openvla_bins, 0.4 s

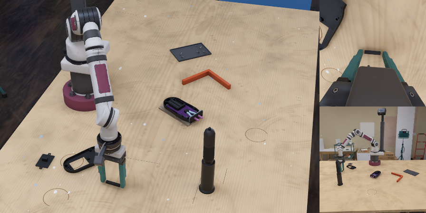R -141 223 1599, 1 80 60, 93 22 -30, 54. Camera 1160, -1 -80 -60

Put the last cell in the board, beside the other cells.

128 128 128 128 128 128 110
